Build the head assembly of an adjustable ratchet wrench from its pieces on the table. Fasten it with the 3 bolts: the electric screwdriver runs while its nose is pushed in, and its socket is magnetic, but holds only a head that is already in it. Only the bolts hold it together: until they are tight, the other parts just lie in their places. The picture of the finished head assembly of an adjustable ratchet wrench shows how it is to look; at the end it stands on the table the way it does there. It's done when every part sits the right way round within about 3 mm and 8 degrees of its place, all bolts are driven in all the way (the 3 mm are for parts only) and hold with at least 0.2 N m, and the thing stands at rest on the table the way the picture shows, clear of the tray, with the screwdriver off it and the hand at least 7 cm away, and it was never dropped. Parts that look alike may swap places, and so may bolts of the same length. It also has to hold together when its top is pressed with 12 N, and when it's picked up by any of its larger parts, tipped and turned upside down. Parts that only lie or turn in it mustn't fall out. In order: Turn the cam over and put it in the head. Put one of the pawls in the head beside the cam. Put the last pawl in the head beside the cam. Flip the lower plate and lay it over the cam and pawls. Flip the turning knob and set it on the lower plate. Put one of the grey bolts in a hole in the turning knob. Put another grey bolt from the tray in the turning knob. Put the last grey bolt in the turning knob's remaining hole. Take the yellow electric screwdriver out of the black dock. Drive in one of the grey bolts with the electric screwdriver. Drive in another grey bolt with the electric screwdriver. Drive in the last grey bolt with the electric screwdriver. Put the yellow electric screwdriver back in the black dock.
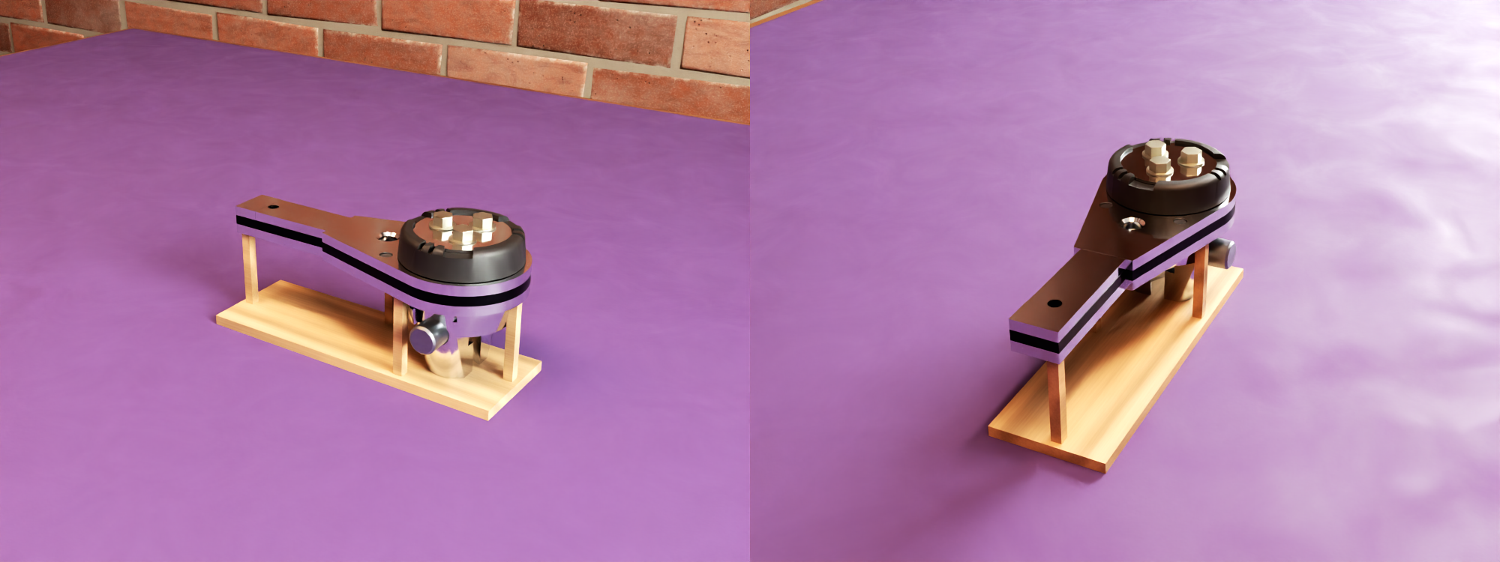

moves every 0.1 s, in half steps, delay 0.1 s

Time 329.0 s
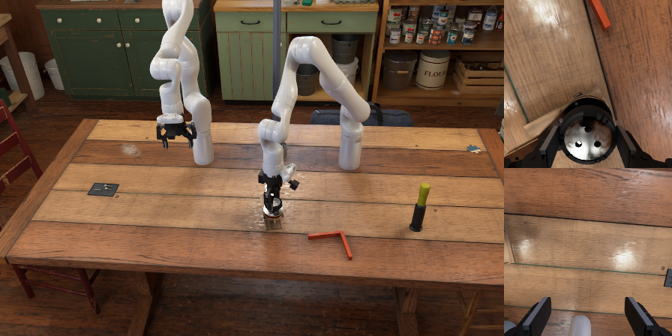C538 R422759619500600500400500503084e425652693 L509802585499600500461499408065e541675640

hold
R501502501
hold
hold
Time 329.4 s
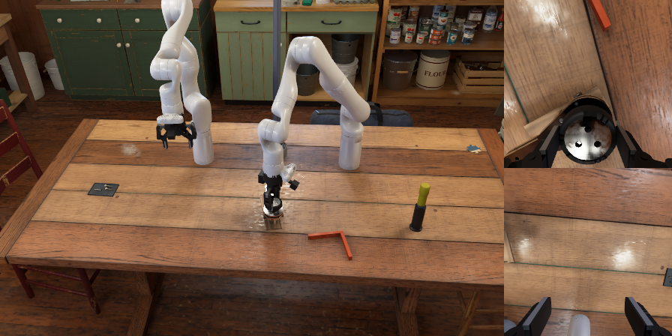C538 R422759620500600500400500503084e425652693 L509802585499600500461499408065e541675640

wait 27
L500502500499500501500
L501504501497500506500
L501508501497500511500
L503508500499500513500
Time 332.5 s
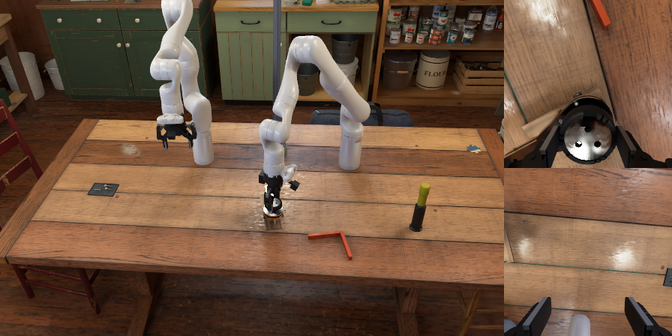C538 R422759620500600500400500503084e425652693 L509804586494600498461496408065e543674640

L503506500499500513500
L500506503497500511500
L501506501
L499506501
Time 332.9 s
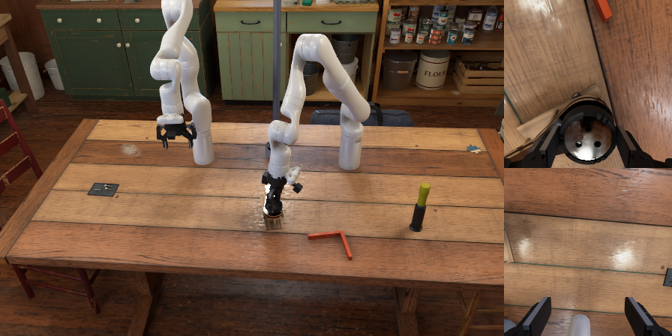C538 R422759620500600500400500503084e425652693 L509805586488599497462493408065e547672639

hold
L500504500
hold
hold
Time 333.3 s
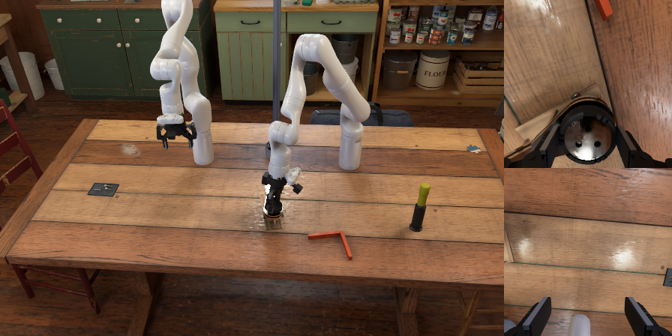C538 R422759620500600500400500503084e425652693 L509806586488599497462493408065e546673638

L497500500500502497500
L496500499501502493500
L497502500501500490500
L497502500501500490500
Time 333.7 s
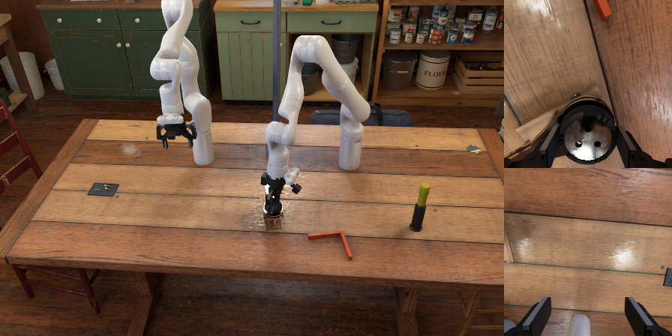C538 R422759620500600501400500503084e425652693 L508806586493600498461495408065e544674639

L499502499501500490500
L499500499501500490500
L500502500501500493500
L500504500500500497500
